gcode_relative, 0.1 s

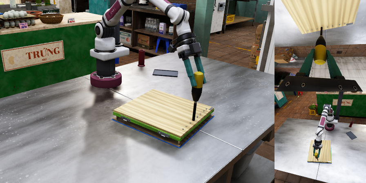R 617 -67 204, 50 -9 -86, 17 98 0, 37. Camera 1113 -875 559, -65 65 -40, 70 71 2

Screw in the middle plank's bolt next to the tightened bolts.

G91 G1 X0.0 Y0.0 Z0.0 A0.0 B0.0 C0.0 S0.0
